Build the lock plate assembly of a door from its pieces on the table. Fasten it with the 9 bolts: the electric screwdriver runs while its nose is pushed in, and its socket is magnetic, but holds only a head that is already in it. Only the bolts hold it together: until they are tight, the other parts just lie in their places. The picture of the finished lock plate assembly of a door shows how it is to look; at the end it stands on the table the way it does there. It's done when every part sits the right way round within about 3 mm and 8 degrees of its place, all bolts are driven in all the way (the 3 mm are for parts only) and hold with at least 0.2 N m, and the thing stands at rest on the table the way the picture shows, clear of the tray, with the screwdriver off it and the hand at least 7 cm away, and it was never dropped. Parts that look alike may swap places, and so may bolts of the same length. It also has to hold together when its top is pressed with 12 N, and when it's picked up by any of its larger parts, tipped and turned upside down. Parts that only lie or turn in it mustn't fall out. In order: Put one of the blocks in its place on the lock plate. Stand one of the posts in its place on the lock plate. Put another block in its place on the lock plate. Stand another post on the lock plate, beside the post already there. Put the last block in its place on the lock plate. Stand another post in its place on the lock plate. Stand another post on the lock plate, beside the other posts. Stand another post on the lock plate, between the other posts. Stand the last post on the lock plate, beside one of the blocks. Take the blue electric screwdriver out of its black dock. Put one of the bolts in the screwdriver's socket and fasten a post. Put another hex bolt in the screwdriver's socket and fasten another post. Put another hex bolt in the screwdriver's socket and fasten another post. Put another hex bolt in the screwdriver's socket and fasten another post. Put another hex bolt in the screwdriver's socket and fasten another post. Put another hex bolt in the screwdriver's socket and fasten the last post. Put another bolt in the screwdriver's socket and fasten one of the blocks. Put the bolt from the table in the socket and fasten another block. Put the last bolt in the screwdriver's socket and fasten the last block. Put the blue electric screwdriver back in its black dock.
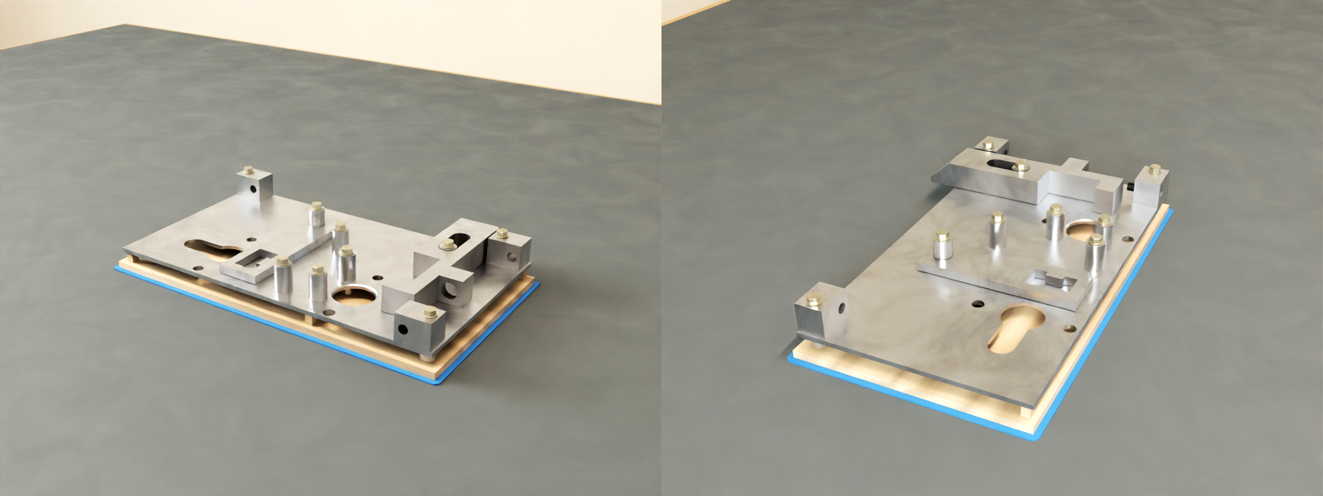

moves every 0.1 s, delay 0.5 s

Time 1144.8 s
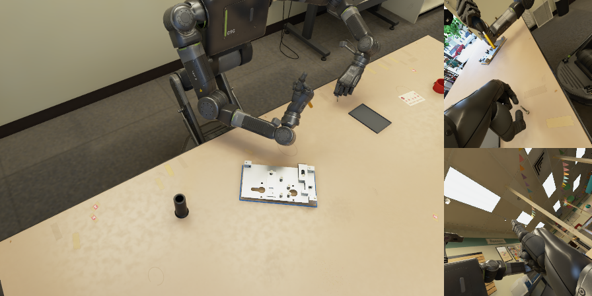C550 R568699501479463590580441494000t567594579i522533569m505528564r489525560l473539573e494733499 L630757541500600500573500569005t517467606i518438608m506457574r490460566l479461560e629695627

L499500499501519500500
L498500499501519500500
L498501499500519500500
L498502500500518499500
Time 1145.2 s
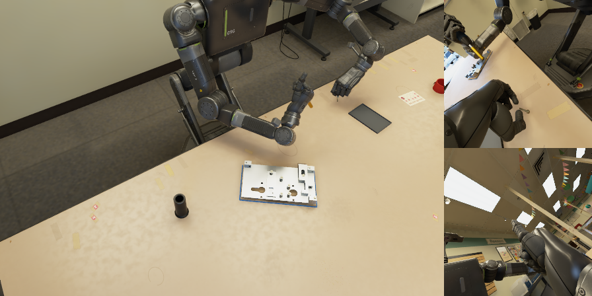C550 R568699501479463590580441494000t567594579i522533569m505528564r489525560l473539573e494733499 L630757540500600500589500546005t517467606i518438608m506457574r490460566l479461560e630700620

L498503500500516499500
L498507500500511500500
L498510500500506500500
L498507500
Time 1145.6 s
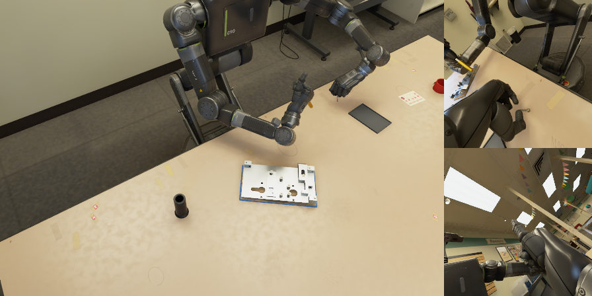C550 R568699501479463590580441494000t567594579i522533569m505528564r489525560l473539573e494733499 L630758540499600500598501520005t517467606i518438608m506457574r490460566l479461560e630703612

hold
hold
L499499500
hold
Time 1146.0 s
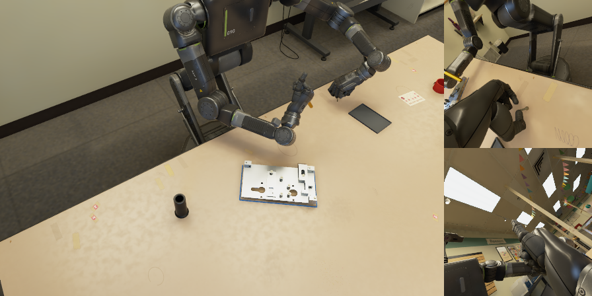C550 R568699501479463590580441494000t567594579i522533569m505528564r489525560l473539573e494733499 L630761540500600500600500502005t517467606i518438608m506457574r490460566l479461560e630705608

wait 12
L499500501
L499503500500501499500
L498504500
L498503500
hold
L499501500
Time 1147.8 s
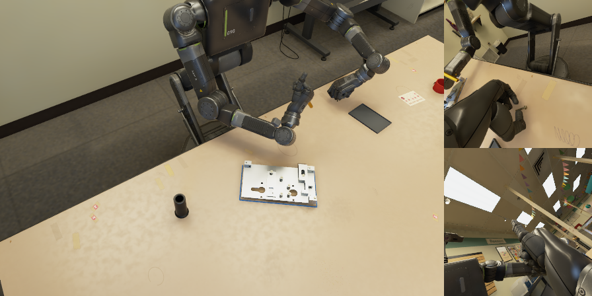C550 R568699501479463590580441494000t567594579i522533569m505528564r489525560l473539573e494733499 L630762540500600500600500502005t517467606i518438608m506457574r490460566l479461560e630706607

hold
hold
L499500501
hold
